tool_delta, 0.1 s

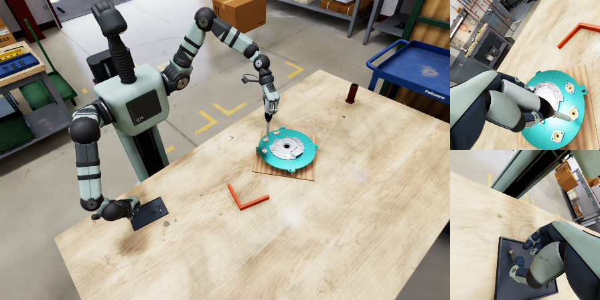R -438 958 592, 0 100 -1, 9 1 100, 8, tips 14 25 91, 15 54 92, 5 36 62, -8 34 56. L 140 771 969, -2 100 -5, -44 4 90, 27, tips 13 -19 104, 20 -59 105, 6 -59 105, -8 -36 47. Base. Camera 983, -5 72 69, 100 7 0

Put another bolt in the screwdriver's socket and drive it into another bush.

R500500504500499496501t500499500i500500500m500500500r500500500 L500500499500500500485t503471490i498515495m500512496 B500500500
